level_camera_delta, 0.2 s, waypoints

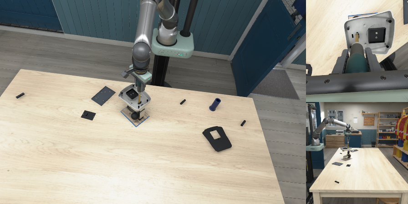R -2 699 578, 1 100 1, -70 0 71, 34. Base. Camera 1788, 8 82 57, 100 -9 0

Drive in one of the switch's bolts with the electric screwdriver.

R498501497500500500490 B500500500
